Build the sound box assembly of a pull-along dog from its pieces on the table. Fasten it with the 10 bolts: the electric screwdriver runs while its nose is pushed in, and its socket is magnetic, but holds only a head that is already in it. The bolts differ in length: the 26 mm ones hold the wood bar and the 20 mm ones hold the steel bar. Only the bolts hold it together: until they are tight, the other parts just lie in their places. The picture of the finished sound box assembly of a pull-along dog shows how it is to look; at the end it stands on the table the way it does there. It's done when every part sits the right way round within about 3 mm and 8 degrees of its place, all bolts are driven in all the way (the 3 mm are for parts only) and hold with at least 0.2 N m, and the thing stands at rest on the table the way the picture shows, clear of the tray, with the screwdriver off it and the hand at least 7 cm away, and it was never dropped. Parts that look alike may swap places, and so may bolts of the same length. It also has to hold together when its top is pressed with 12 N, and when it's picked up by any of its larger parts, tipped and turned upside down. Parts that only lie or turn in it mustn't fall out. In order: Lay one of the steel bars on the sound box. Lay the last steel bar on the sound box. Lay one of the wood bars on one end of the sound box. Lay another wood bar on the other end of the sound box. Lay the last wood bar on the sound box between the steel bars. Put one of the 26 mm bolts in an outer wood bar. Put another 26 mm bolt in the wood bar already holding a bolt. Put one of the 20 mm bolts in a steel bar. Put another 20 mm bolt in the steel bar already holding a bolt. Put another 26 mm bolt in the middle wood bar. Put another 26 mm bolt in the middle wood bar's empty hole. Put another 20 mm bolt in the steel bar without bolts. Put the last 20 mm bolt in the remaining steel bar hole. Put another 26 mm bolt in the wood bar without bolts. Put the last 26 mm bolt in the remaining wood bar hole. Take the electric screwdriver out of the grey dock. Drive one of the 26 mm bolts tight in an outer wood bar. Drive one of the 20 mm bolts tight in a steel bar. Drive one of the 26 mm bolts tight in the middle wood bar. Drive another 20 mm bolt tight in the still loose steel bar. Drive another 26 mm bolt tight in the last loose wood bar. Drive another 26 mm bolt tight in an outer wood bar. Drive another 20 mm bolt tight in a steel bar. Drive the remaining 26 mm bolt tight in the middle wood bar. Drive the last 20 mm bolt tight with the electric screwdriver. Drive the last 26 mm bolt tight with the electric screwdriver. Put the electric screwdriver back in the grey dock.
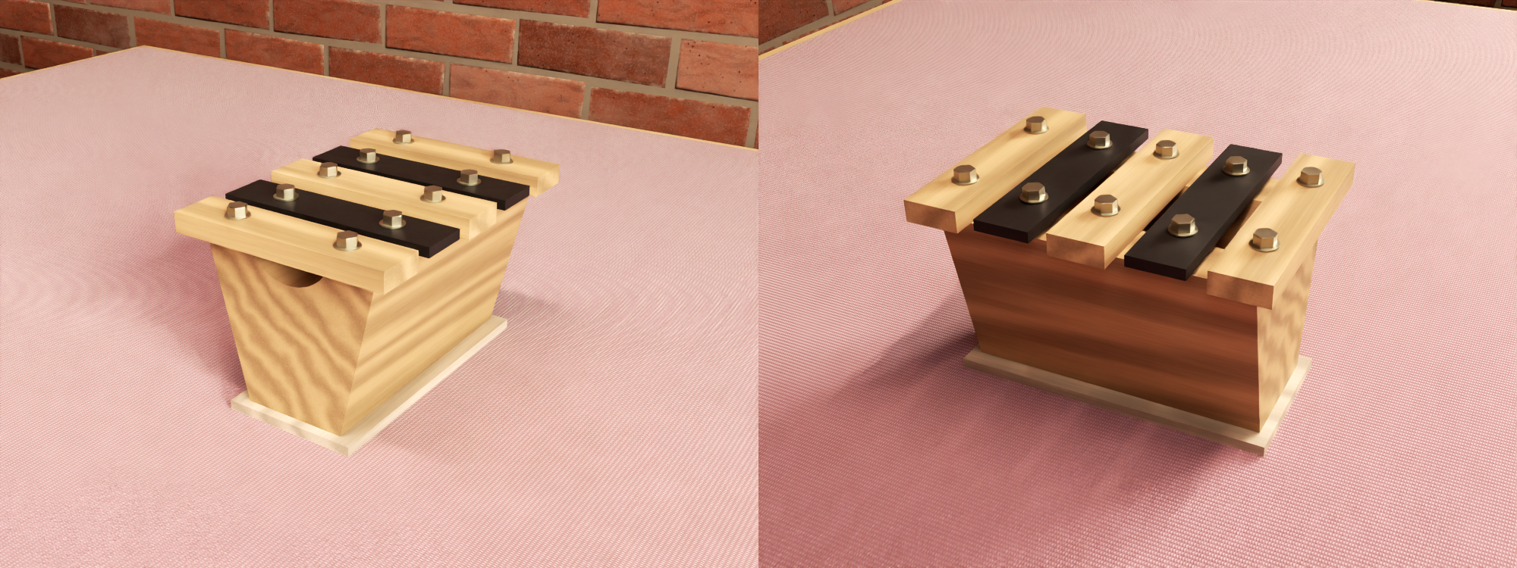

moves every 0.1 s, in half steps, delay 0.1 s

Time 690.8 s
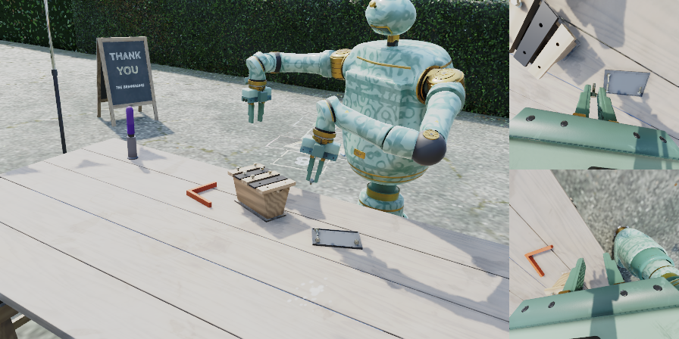C521 R498618662501600499577500564034e517568733 L540632562486598489595510471013e605588527

L411496538460512509500
L412498536458512508500
L416500537460512509500
L420502537463512508500
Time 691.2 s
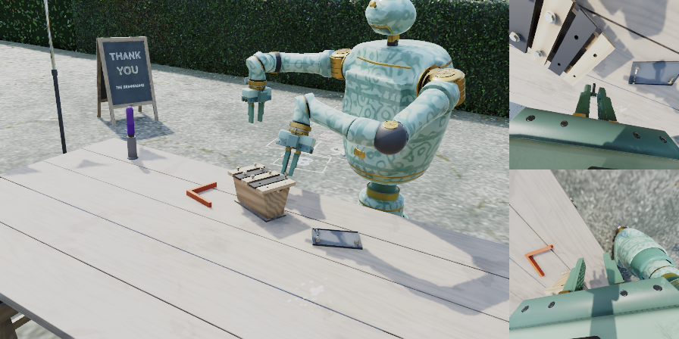C521 R498618662501600499577500564034e517568733 L521631570479590462592505460013e586586543

L435508532469510505500
L449516523475508504500
L466522515483506502500
L481526509490504501500
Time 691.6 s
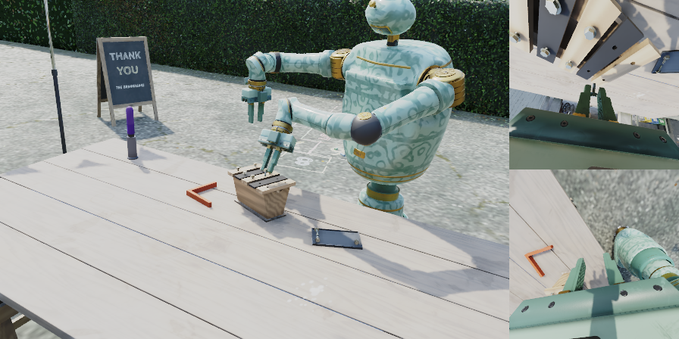C521 R498618662501600499577500564034e517568733 L507633576473579445589499454013e578587557

L494522503
L500518500
L501510498
hold
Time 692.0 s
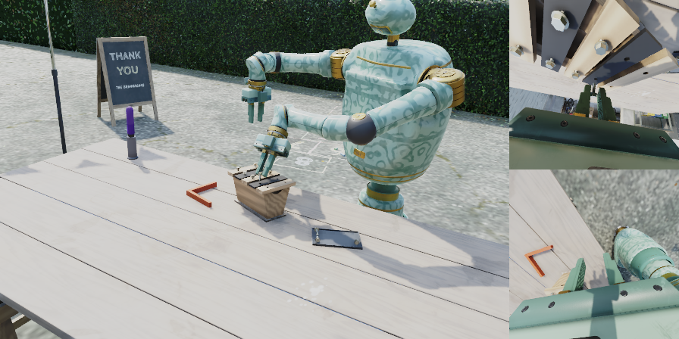C521 R498618662501600499577500564034e517568733 L506637577472578444588498453013e578589559

hold
hold
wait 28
L500500500498500499500
L500502500496500495500
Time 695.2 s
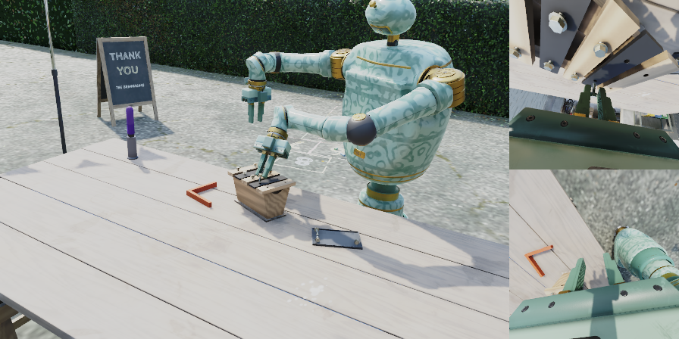C521 R498618662501600499577500564034e517568733 L506637577472578444588498453013e578589560

L502504501495500493500
L499504502495500493500
L498504499496500495500
L501504498
